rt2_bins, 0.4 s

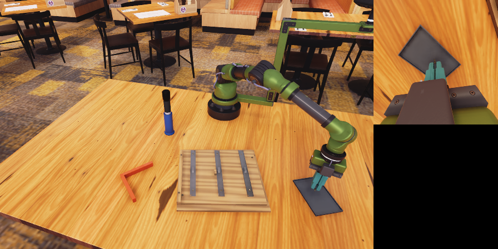R 408 404 38, 11 -7 -99, -16 -99 5, 6. Camera 1059 164 720, -75 -26 -60, -31 95 -2

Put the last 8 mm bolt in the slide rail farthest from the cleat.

0 115 92 142 84 149 197 254
